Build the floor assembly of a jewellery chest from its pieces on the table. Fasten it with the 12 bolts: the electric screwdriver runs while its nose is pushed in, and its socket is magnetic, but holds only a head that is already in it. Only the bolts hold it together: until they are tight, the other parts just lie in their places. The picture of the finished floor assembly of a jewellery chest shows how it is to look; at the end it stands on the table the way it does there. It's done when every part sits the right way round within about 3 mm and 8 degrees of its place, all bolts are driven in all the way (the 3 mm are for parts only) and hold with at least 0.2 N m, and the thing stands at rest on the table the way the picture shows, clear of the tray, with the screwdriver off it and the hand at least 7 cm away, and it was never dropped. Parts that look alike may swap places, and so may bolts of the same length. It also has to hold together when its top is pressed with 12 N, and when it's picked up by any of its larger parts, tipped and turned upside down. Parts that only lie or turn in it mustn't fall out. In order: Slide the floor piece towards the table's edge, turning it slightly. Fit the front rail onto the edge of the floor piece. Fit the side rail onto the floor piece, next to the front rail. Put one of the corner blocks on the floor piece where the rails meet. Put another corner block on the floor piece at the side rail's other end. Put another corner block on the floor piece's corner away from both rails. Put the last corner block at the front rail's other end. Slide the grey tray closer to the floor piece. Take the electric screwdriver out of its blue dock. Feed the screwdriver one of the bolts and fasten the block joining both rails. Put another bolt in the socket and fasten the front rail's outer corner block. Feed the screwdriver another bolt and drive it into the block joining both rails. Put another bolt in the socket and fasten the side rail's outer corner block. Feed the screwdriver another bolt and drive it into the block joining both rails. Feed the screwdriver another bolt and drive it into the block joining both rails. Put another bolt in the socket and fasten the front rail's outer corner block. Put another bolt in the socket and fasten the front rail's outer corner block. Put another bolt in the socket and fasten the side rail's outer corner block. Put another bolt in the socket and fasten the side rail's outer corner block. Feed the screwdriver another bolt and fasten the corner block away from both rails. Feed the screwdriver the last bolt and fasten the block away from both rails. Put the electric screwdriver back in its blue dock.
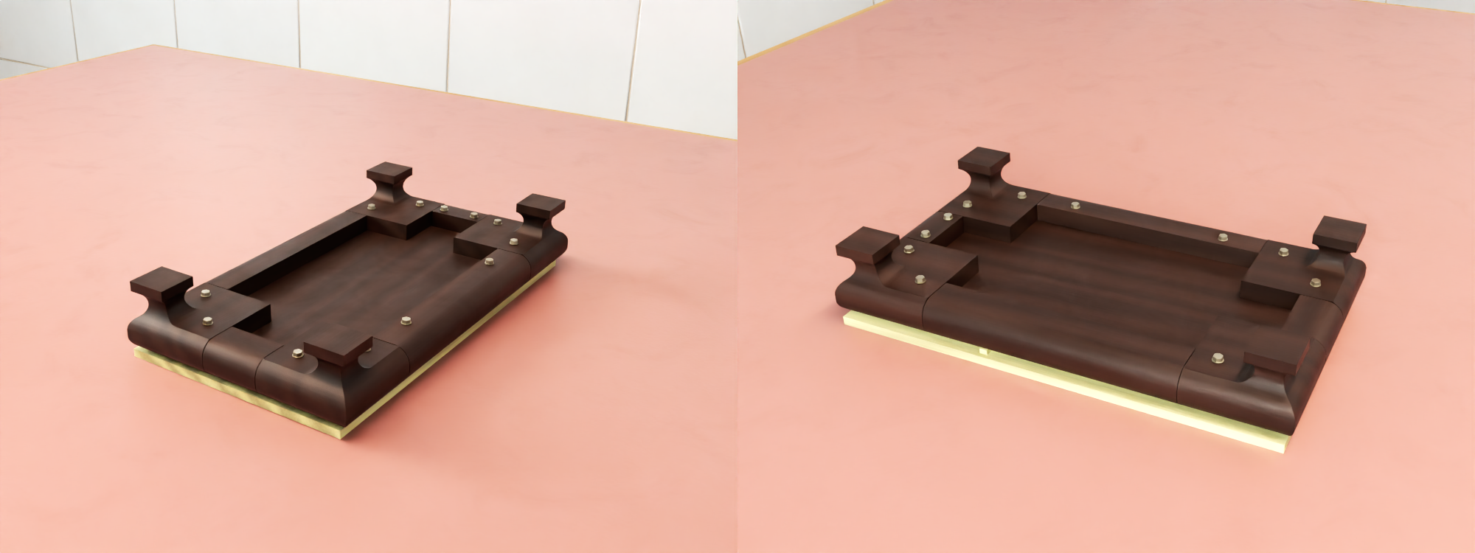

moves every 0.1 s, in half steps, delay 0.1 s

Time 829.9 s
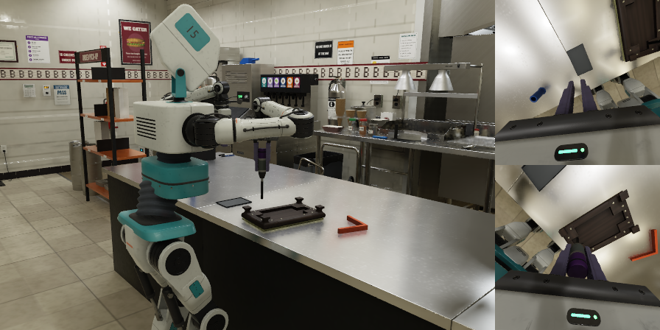C513 R520603670500600501599500484033e550550605 L475588738502600500535500406017e407543767

R552448448498506499500e497466435 L494488498499496504500
R551448450498506499500e493456436
R548448453500506500500 L500502500
R542456460500506500500e493478455
R531468471e492476468
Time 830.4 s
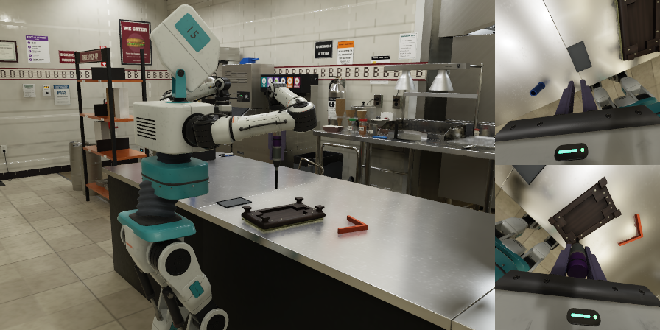C513 R534589657500600501598501479033e549541587 L474585737499600500538500407017e408539766

R519478483498502499500
R509488493
hold
hold
hold
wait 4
